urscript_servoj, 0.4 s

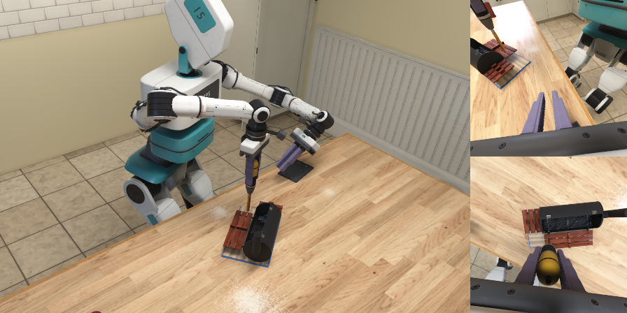R joints 133 36 -126 99 -57 79 49, 456 -197 209, 0 -1 -100, 0 -100 1, 36. L joints 64 33 -60 73 -68 95 -85, 455 91 89, -40 -61 -69, -84 55 0, 16. Torso joints 279. Base. Camera 935 -1310 1094, -37 75 -55, 88 48 6
servoj([2.3294, 0.6219, -2.2001, 1.7325, -0.9972, 1.3747, 0.8553]) # right
rq_move(184) # right
servoj([1.1201, 0.5761, -1.0429, 1.2817, -1.1922, 1.6644, -1.4784]) # left
rq_move(222) # left
set_torso([0.279])
set_base([0.000, 0.000, 0.0000])

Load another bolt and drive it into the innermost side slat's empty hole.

servoj([2.3336, 0.6219, -2.1984, 1.7343, -0.9959, 1.3764, 0.8578]) # right
rq_move(203) # right
servoj([1.2258, 0.5199, -1.1286, 1.2409, -1.3311, 1.7785, -1.6203]) # left
rq_move(236) # left
set_base([0.000, 0.000, 0.0003])
